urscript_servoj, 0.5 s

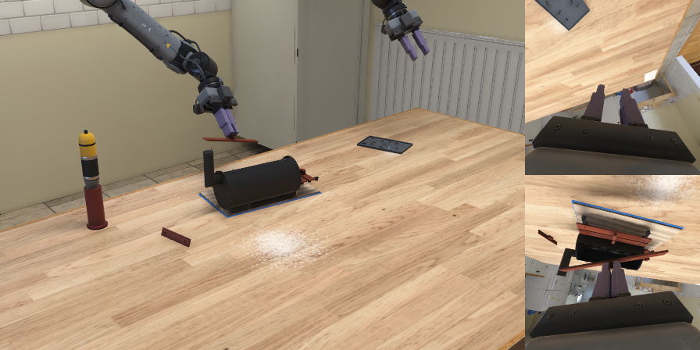R joints -8 49 -76 102 58 -34 25, 283 -276 146, 73 -10 -68, -12 95 -27, 7. L joints 56 74 -110 123 4 -51 62, 411 329 290, 64 6 -77, 35 86 36, 30. Torso joints 665. Base. Camera 1514 -1185 647, -71 59 -38, 64 77 -1
servoj([-0.1355, 0.8505, -1.3198, 1.7875, 1.0066, -0.5963, 0.4294]) # right
rq_move(237) # right
servoj([0.9781, 1.2983, -1.9195, 2.1480, 0.0732, -0.8948, 1.0794]) # left
rq_move(174) # left
set_torso([0.665])
set_base([0.000, 0.000, 0.0000])

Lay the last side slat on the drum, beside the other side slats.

servoj([-0.1520, 0.7008, -1.2578, 1.5039, 0.9449, -0.4562, 0.8900]) # right
rq_move(255) # right
servoj([0.9773, 1.2971, -1.9199, 2.1471, 0.0746, -0.8945, 1.0793]) # left
